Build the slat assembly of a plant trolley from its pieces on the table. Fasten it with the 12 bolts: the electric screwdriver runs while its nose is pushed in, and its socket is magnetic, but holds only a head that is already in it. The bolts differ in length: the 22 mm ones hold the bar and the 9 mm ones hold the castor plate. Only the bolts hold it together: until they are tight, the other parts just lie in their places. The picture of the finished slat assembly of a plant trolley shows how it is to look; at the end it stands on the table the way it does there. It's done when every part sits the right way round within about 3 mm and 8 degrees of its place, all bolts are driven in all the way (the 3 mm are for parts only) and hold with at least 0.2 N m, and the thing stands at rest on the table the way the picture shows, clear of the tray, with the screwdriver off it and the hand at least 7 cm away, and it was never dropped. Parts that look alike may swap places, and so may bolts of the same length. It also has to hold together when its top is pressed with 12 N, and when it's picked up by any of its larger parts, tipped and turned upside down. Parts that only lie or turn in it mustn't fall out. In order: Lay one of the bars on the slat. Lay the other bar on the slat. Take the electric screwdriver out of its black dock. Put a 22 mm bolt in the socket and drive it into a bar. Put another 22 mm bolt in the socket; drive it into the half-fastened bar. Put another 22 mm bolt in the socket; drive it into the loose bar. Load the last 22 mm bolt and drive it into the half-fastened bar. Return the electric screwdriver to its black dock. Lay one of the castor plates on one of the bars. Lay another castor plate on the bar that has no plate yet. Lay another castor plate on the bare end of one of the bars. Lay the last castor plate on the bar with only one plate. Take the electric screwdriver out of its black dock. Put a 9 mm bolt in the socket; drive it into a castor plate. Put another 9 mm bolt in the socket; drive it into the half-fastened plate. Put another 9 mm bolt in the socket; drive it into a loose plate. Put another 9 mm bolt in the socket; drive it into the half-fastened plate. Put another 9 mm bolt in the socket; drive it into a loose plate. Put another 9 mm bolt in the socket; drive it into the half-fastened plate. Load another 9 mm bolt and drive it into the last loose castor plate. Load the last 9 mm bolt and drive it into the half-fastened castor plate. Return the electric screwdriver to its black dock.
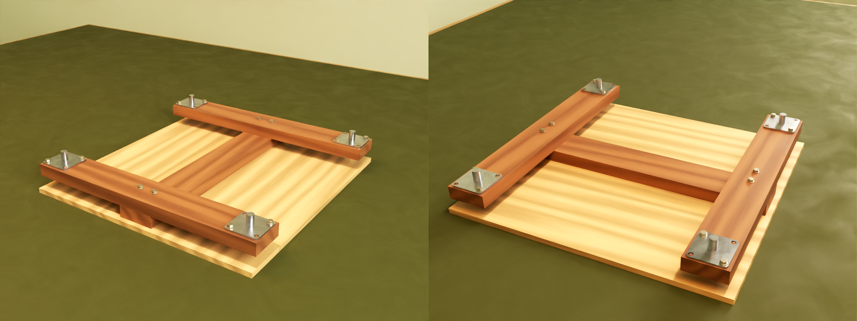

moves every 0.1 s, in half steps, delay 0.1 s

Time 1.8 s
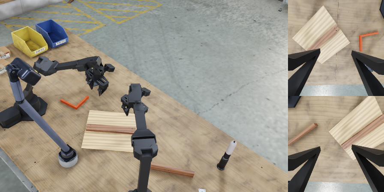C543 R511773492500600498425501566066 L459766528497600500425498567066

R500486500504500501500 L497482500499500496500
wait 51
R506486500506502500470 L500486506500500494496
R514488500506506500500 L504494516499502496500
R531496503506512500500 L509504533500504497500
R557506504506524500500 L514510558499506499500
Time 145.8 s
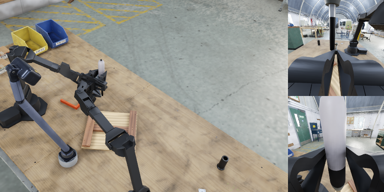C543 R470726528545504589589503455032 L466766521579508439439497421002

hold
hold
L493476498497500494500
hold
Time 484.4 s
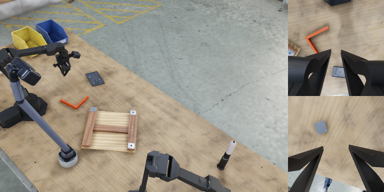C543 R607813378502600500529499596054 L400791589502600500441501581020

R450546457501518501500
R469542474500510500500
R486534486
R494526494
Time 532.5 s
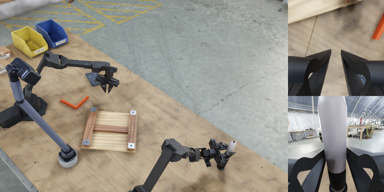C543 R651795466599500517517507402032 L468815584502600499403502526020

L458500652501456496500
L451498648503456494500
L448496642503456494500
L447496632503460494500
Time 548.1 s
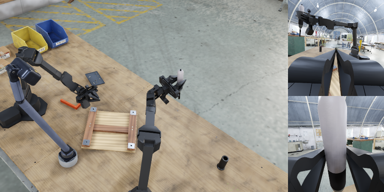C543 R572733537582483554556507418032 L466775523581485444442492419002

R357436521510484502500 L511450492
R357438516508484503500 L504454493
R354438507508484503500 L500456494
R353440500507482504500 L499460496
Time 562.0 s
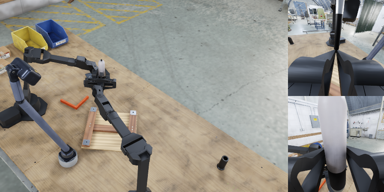C543 R467724528495501600600507505032 L468764521538522410408497461002

R514458486
R512456486 L501474501
R506456486 L500476500
R506452486510500504500 L500484500499500496497
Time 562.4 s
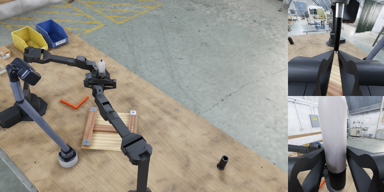C543 R467725528495501600600507505032 L468764522538522410408497461007

R507448485 L500492500
R506446483 L500496500
R506444483 L500502500500500497506
R506444483511498506500 L499506501
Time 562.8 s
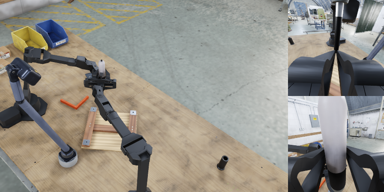C543 R467725528495502600600507505032 L468764522538522410408498461000

L497508500
L497506500
L500504500
L500498500
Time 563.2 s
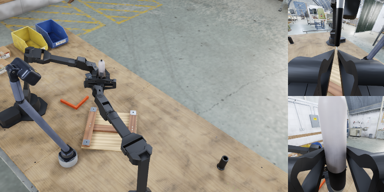C543 R467724528495501600600507505032 L467767522538522410408498461006

hold
hold
hold
hold
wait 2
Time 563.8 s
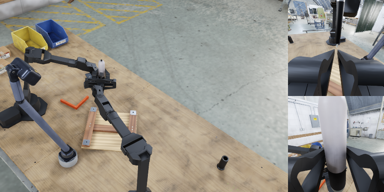C543 R467724528495501600600507505032 L468768522538523410408497461006

hold
hold
hold
hold
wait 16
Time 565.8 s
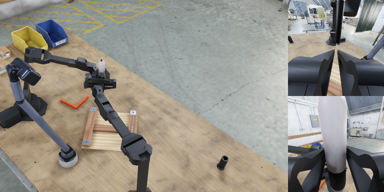C543 R467724528495501600600507505032 L468768522538523410408497461006

hold
hold
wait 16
L500488500499498496508
L497482503
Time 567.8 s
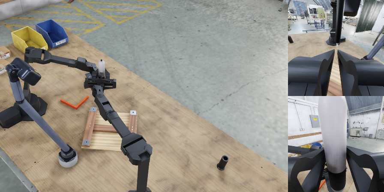C543 R467724528495501600600507505032 L468768522538523410408497461007

R507448485510500504500 L490474507502500493500
R506450483 L486468514
L483466525
R506452483 L479462542
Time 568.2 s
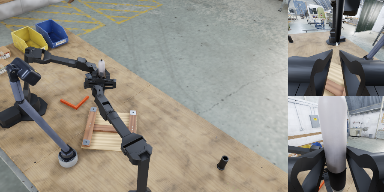C543 R467724528495501600600507505032 L467768522538523410408497461014

L476464559502498493506
R509450480 L477474575503498497500
R515448478510500504500 L481490587507494507500
R524454476510502504500 L487512593514492517500
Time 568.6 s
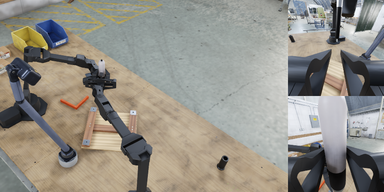C543 R467724528495501600600507505032 L465767530538523410408498461020

R536462474508506503500 L494532597521488527500
R554472470507510504500 L499556603526482536500
R574486467507514504500 L504574610532478542500
R593498464506518503500 L503582619535474545500
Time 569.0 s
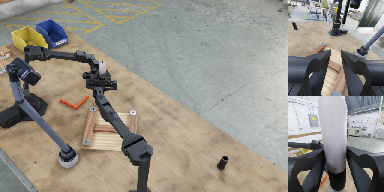C543 R469726527497502600600507503032 L463774545538537415412487455020

R604510458507520502500 L503584627536472543500
R608516451508522500500 L497580633536470543500
R609520445508520500500 L490574637537468542500
R604522441510520499500 L485566637536466540500
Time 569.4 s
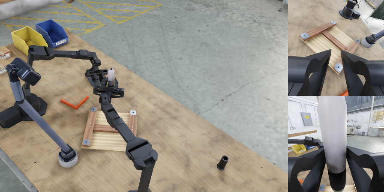C543 R484736522508504600599508492032 L462791566535564432427472437020

R600524440510518499500 L479560634537466539500
R596526438510516499500 L475554635538466536500
R592528439510514499500 L472550638538464533500
R590528435511514497500 L469546641538464533500
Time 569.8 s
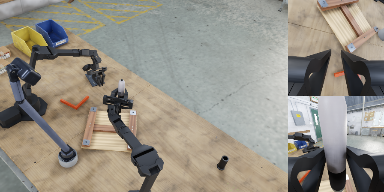C543 R498747514517504598598507483032 L458803586527583452448470420020

R590530430511512497500 L468544645539462532500
R586532425513510499500 L465538645539462529500
R579538424513508499500 L462530648540462528500
R569542428 L458522643539464526500
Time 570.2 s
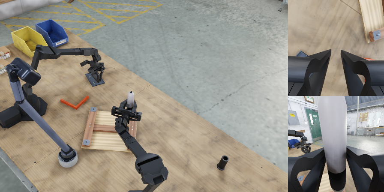C543 R511757504523503597597507477032 L451813607517595474472479406020

R559544429510506499500 L455520635538466522500
R542548437 L458524615534470518500
R524552450507500499500 L466532588527476513500
R509550463 L478536560518484510500
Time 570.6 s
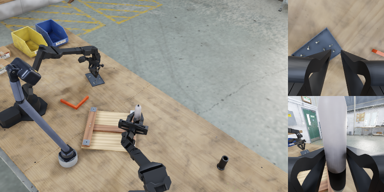C543 R520769494526502597596508474032 L444819626506600493492494401020

R498538474 L488536537
R492530486 L495528521507496502500
R487520493 L498520513
R490512498 L498510510
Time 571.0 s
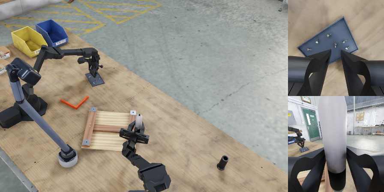C543 R520778489525501597596508475032 L442826632502600499496499400020

R492504500 L498502507
R492498500 L503490506503498497500
L506480506504500496500
L507476504
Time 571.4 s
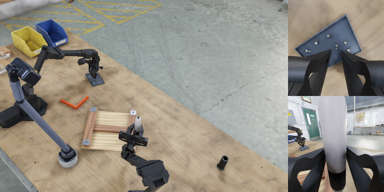C543 R520781489526501597596507474032 L442828632502600499496499400020

L508476506506500494500
R496486501
hold
hold
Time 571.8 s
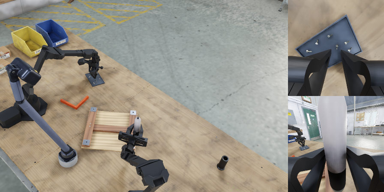C543 R520781489525501597596507475032 L442828632502600500496500400020

hold
hold
hold
hold
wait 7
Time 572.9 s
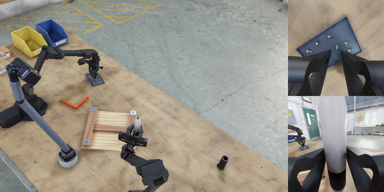C543 R519781489525501597596507475032 L442828632502600500496500400020

hold
hold
hold
hold
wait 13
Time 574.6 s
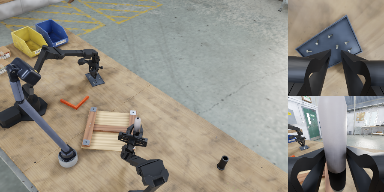C543 R519782489525501597596507475032 L442828632502600500496500400020

hold
hold
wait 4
L506478503504500496490
L504484501503500497500
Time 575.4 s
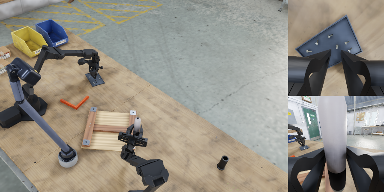C543 R519782489525501597596507475032 L442828632502600500496500400017

L503492503501500499500
L501500501
L500508500
L499514499
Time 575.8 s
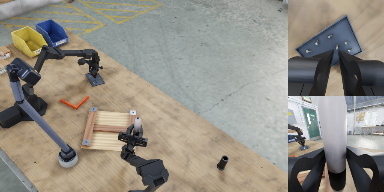C543 R519782489525501597596507475032 L442829632502600500496500400010

L499518496500502497500
L500518497
L499518499
L500512500500500500500
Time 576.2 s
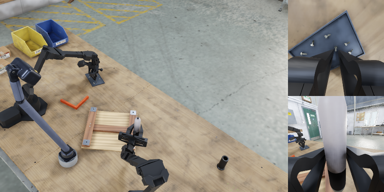C543 R519782489525501597596507475032 L441833631502600499495499400010

L500508500500500500490
L500504500
R494486503
R494488503 L500502500
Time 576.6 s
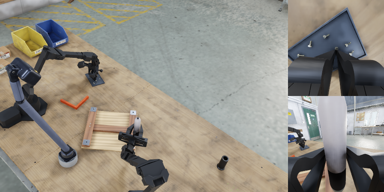C543 R519782489525501597596507475032 L441834631502600499495499400002

R494490503
R494492503
R493494504
R493494504
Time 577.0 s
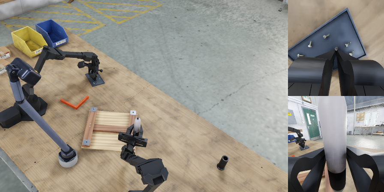C543 R519783489525501597596507475032 L441834631502600499495499400002

R493494504
R493492504
hold
hold
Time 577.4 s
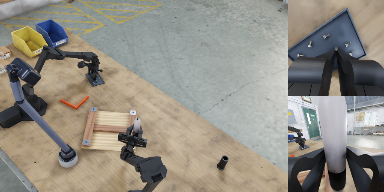C543 R519784490525501597596507474032 L441834631502600499495499400002

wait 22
R493484501
hold
R493486501
R494488500
R494488500
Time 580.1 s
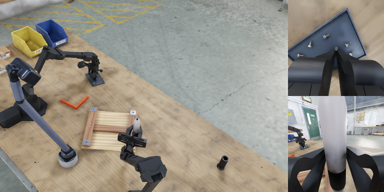C543 R519784490525501597597507475032 L441834631502600499495499400002

R493490498
R490490498
hold
R494490500
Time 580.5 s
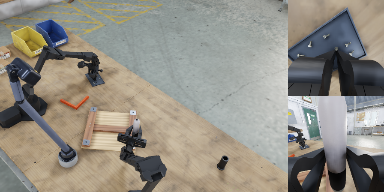C543 R518785489525501597597507475032 L441834631502600499495499400002

R497490500
R497492500
R497494500
R497496500
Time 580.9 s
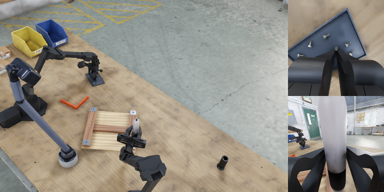C543 R518785489525501597597507475032 L441834631502600499495499400002

R497498500
R497500500
R499500499
hold
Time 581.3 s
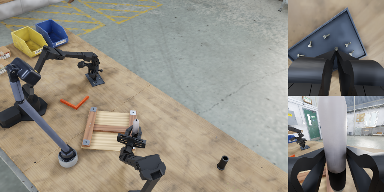C543 R518785489525499597597507475032 L441834631502600499495499400002

R499500499
hold
hold
hold
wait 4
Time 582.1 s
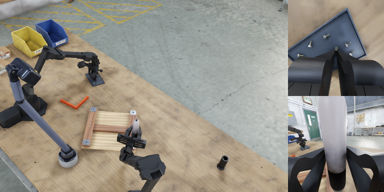C543 R518785489525499597597507475032 L441834631502600499495499400002

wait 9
R500492500504500501500
R501480499507500502500
R503480497
R503480494
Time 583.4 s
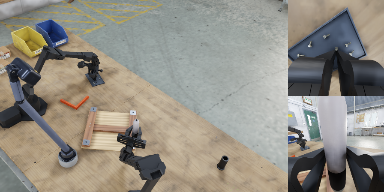C543 R518785489525499597597508475032 L441834631502600499495499400002

R504482493
R507482493
R506482500
R503482506
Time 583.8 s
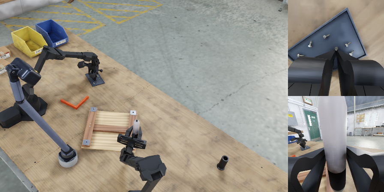C543 R518785488525499597597508475032 L441834631502600499495499400002

R500482508
R494480508507500502500
R491480508
R490476507508500500500
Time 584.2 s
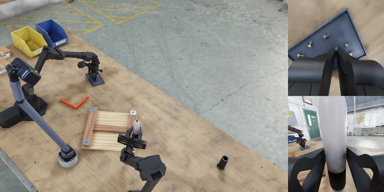C543 R519785488525499597597507475032 L441834631502600499495499400002

R491476503
R494476497
R497476494
R497478494
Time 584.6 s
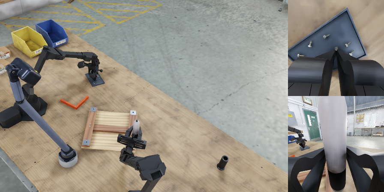C543 R518785488525499597596507475032 L441834631502600499495499400002

R499478493
R501478496
R503480497
hold
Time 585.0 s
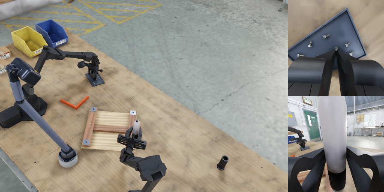C543 R519785488525498597597507475032 L441834631502600499495499400002

R503484503506500503500
R503484509
R498484510506500503500
R493482510
hold
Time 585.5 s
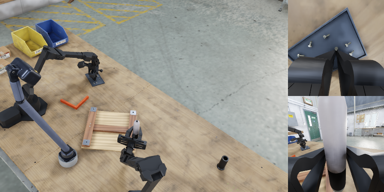C543 R519785488525498597597507475032 L441834631502600499495499400002

R491482508507498502500
R491484508
R491484505506498500500
R496484504
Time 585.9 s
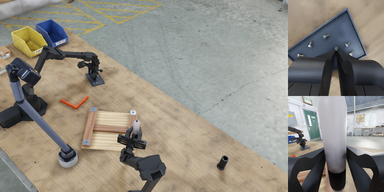C543 R518785488525498597597507475032 L441834631502600499495499400002

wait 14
R496482504 L503490503501500499500
R496480507 L507470507504498496500
R497482508504500501500 L510452507506500494500
R497486511 L513436507507500493500
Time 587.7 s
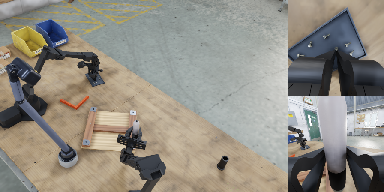C543 R518786488525499597597507475032 L441834631502600499496499400002

R497490511503500503500 L523416503509506492500
R498494510500500503500 L533398496510514490500
R498500507500500503500 L549392478509530489500
R501506501499500501500 L567394460509546489500
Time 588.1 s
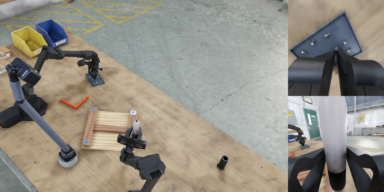C543 R518786489525500597597507475032 L441829631501600499494499400002

R501510499497500500500 L586410437509562489500
R503512497 L603428414509574492500
R503514497496500501500 L612436397509582492500
L608438387509584492500
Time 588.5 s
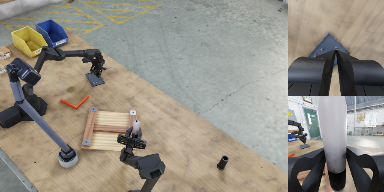C543 R518787489525500597597506475032 L451820622503600500464501407002

L598444383509586492500
L590440383507584490500
L583440381507584490500
R503512497 L576440377507582490500
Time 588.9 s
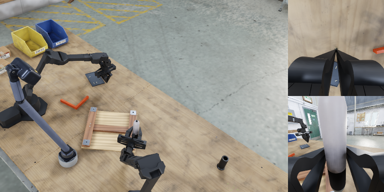C543 R518787489525500597597507475032 L466813604506600501425505434002

L572444370507584490500
L566450361506584492500
R501512496 L561462355507584493500
L552474350506582494500
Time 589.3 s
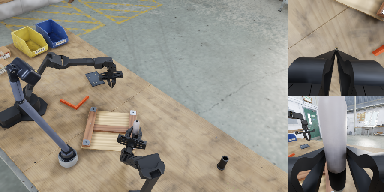C543 R518787489525500597597507475032 L478807581509600500402508482002

L542486348506582494500
R503514494 L535496346506582497500
L528500348504582499500
R501514496 L521504349504582499500
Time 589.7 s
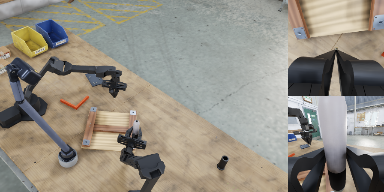C543 R519787489525500597597507475032 L483808560508600499403508522002

L514502350503582497500
L507502352503580497500
L501502352503580497500
L497506350503580497500
